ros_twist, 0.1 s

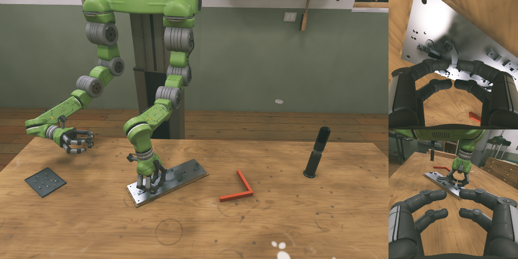R 521 -47 131, 5 99 -12, 97 -2 24, 18, tips 18 -17 131, 18 17 131, -18 17 131, -18 -17 131. L 570 249 27, 1 17 -99, -98 21 3, 11, tips 18 13 131, 18 -14 131, -18 -9 129, -18 10 130. Base. Camera 1163 556 717, -81 -21 -55, -26 96 1

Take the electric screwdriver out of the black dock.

right_twist: {linear: {x: 0.000, y: 0.000, z: 0.000}, angular: {x: 0.00, y: 0.00, z: 0.00}}
right_gripper: {position: 0.018}
right_thumb: {thumb_x: 0.000, thumb_y: 0.000, thumb_z: 0.000}
right_index: {index_x: 0.000, index_y: 0.000, index_z: 0.000}
right_middle: {middle_x: 0.000, middle_y: 0.000, middle_z: 0.000}
right_ring: {ring_x: 0.000, ring_y: 0.000, ring_z: 0.000}
left_twist: {linear: {x: 0.004, y: -0.003, z: 0.071}, angular: {x: 0.00, y: 0.00, z: 0.00}}
left_gripper: {position: 0.009}
left_thumb: {thumb_x: 0.000, thumb_y: 0.000, thumb_z: 0.000}
left_index: {index_x: 0.000, index_y: 0.000, index_z: 0.000}
left_middle: {middle_x: 0.000, middle_y: 0.000, middle_z: 0.010}
left_ring: {ring_x: 0.000, ring_y: 0.000, ring_z: 0.000}
cmd_vel: {linear: {x: 0.000, y: 0.000}, angular: {z: 0.00}}
